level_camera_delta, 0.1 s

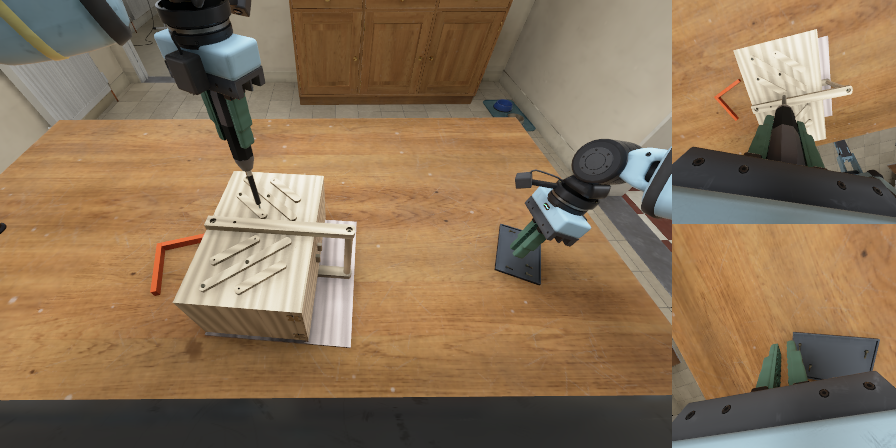R 380 487 323, -25 96 -15, 16 19 97, 10. L -143 232 348, 0 100 0, 87 0 -50, 29. Base. Camera 580, 0 78 62, 100 0 0

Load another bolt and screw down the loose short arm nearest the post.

R528510500505513489500 L500499500500500500471
